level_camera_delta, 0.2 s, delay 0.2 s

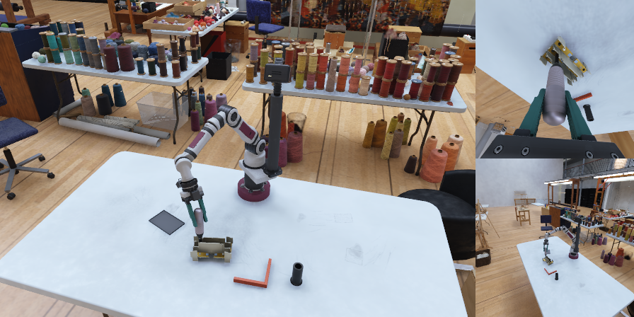R -151 981 1041, 25 91 -35, 81 0 58, 36. Camera 1174, 0 55 84, 100 0 0

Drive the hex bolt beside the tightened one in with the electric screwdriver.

R500506500500500500464
